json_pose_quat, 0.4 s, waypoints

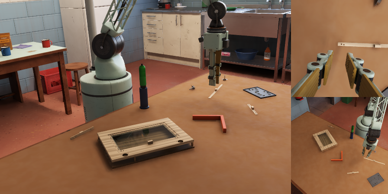R 493 -350 101, -2 -1 -100, 79 61 -2, 32. Base. Camera -254 -1656 574, 26 90 -35, 95 -30 -5
{"arm": {"position": [0.493, -0.350, 0.101], "rotation": [0.007, -0.440, -0.898, 0.009], "gripper": 0.032}, "base": [0.000, 0.000, 0.000]}

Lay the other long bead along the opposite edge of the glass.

{"arm": {"position": [0.571, -0.284, 0.090], "rotation": [0.002, -0.396, -0.918, 0.002]}}
